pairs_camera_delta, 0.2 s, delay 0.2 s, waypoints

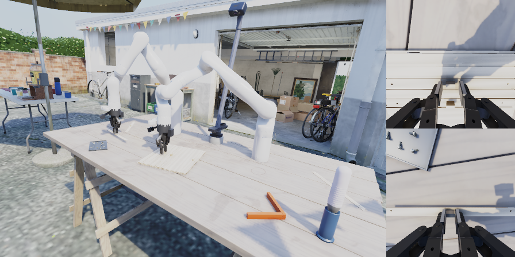R -519 8 1369, -6 96 28, -70 -24 67, 17. L -163 111 1126, -6 96 28, 35 -25 90, 32. Camera 466, 6 -96 -27

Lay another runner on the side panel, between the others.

R: position x=+80 y=+9 z=-50 rotation rx=+0.9 ry=-17.3 rz=-5.0 grip=-17 | L: position x=+31 y=-9 z=-34 rotation rx=-0.1 ry=-0.1 rz=+0.0
